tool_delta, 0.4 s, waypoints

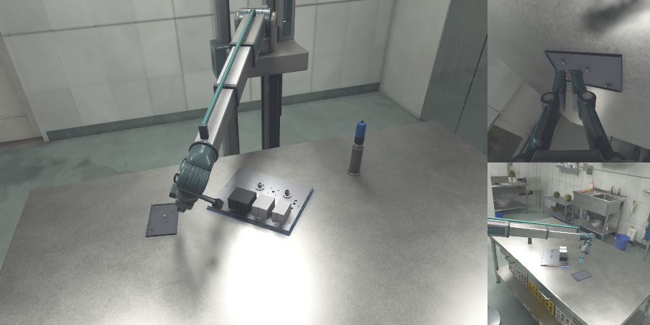R -220 748 862, -30 81 50, -22 45 -87, 6. Base. Camera 831, -2 57 82, 100 4 0

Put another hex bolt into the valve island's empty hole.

R550485480488521442498
